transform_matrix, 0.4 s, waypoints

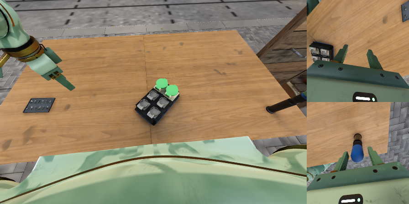R 313 -722 192, 0 0 -100, 0 -100 0, 59. L 411 301 256, 0 0 -100, 72 70 0, 59. Base. Camera 140 -6 564, 45 -4 -89, -9 -100 0
right matrix: 1.000 -0.001 -0.004 0.313 -0.001 -1.000 0.004 -0.722 -0.004 -0.004 -1.000 0.192; gripper: 0.059
left matrix: -0.699 0.716 0.003 0.411 0.716 0.699 0.002 0.301 -0.001 0.003 -1.000 0.256; gripper: 0.059
base: 0.000 0.000 0.000

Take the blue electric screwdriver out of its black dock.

right matrix: 1.000 -0.001 -0.001 0.312 -0.001 -1.000 0.004 -0.723 -0.001 -0.004 -1.000 0.140
